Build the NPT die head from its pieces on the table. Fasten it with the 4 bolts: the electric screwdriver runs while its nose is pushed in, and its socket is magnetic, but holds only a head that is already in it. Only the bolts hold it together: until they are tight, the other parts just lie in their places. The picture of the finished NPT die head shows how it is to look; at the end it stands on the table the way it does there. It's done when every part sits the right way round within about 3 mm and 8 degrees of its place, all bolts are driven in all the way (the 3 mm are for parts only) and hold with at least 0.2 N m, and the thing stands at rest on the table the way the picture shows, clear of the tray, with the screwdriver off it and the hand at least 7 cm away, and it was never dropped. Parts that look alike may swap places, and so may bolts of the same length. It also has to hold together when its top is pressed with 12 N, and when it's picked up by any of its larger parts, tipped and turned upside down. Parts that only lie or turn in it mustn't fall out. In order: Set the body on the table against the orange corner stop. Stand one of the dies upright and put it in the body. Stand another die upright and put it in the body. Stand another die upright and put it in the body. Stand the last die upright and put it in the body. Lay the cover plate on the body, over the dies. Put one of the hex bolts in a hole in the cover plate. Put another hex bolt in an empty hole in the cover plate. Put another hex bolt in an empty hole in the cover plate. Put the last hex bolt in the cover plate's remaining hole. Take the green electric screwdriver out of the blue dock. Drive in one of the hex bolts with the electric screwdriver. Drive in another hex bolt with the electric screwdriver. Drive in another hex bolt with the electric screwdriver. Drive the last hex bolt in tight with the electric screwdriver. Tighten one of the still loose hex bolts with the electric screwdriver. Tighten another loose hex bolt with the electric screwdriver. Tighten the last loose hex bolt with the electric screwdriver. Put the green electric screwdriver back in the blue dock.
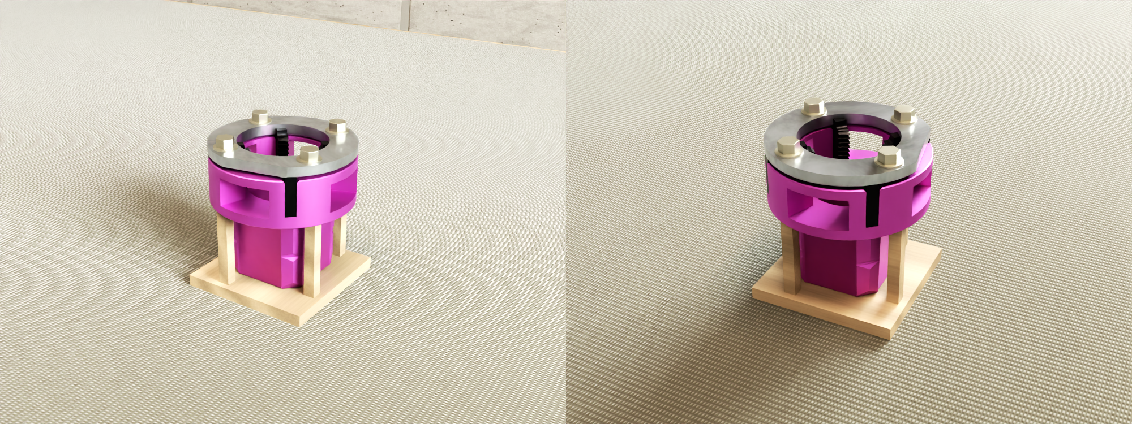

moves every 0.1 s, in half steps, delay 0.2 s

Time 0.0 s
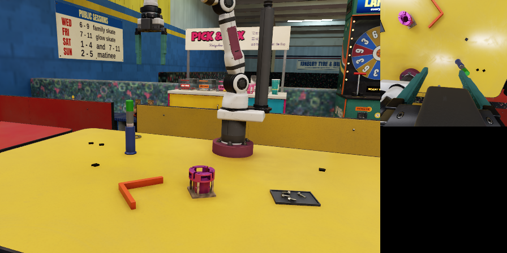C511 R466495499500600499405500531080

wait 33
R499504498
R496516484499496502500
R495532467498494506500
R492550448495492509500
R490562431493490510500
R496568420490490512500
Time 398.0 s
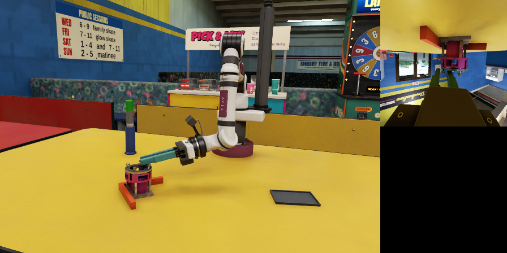C511 R467563440405522480520496402017

hold
hold
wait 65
R498484501
R495466505502504501503
R484450518506512500500
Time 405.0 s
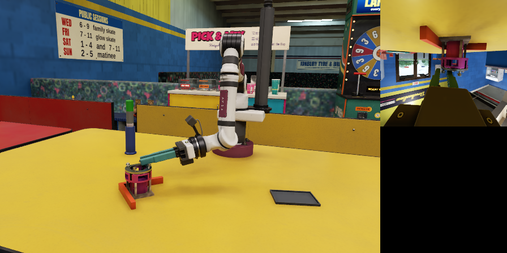C511 R467563440405522480520496402017

R474440534508522500495
R469444545511530499500
R468454553511534497491
R475468553512534493500
R481480551511534489500
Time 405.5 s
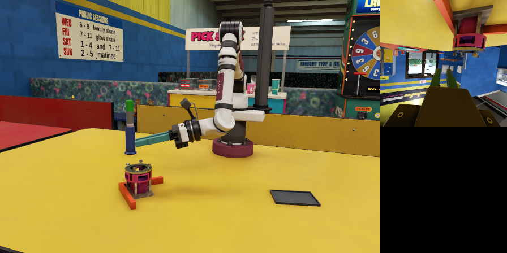C511 R461549448403524498502503400011

R486490548511534484500
R490496543509532482500
R494500536505530481503
R500504531504528478497
R505510526503526474500
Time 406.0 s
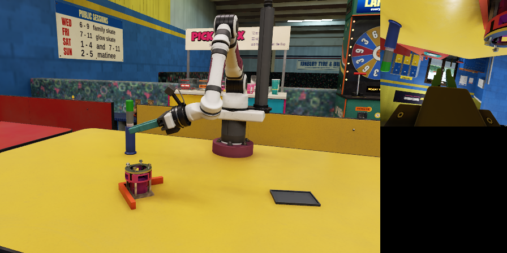C511 R457545460410534527476514404011

R509514521502524471494
R511516513498522470500
R513516506496518470495
R515516500492516469500
R517518492491514466500
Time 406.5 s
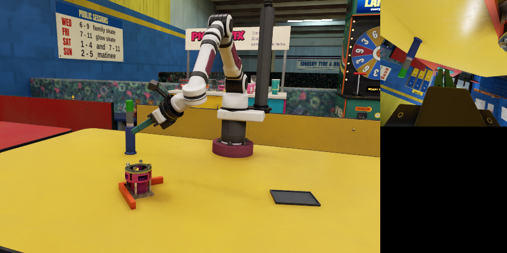C511 R458548467430554547459524412004

R517516484489510466500
R519516478486508467500
R518514474484506468500
R518512466482504468500
R515510461480500469500
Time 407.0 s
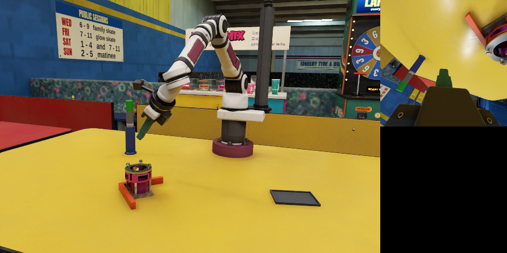C511 R463552464456576548457530415000

R514508456477498471500
R512506451474498474500
R509506444472496475500
R505508439471494477500
R501512438471492479500
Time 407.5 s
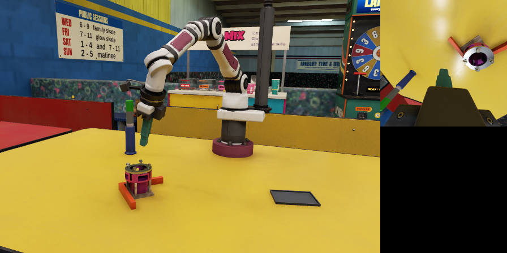C511 R467554452481593532464524410000

R496514439470492481500
R495512443471494486500
R495516457477494492500
R494522476487496494500
R496518491
